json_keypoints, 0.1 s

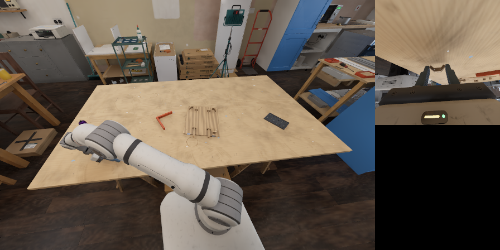R 430 420 27, -16 -69 -71, 97 -23 0, 40. Base. Head -14 48. Camera 0 131 675, 65 -17 -74, -25 -97 0
{"arm": {"points": [449.7, 502.1, 112.4, 401.2, 426.5, 27.4, 459.4, 413.0, 27.3]}, "base": [0.0, 0.0, 0.000], "head": [-0.252, 0.836]}

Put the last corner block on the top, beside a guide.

{"arm": {"points": [451.8, 489.1, 132.3, 405.6, 410.8, 49.1, 460.6, 402.5, 45.1]}}
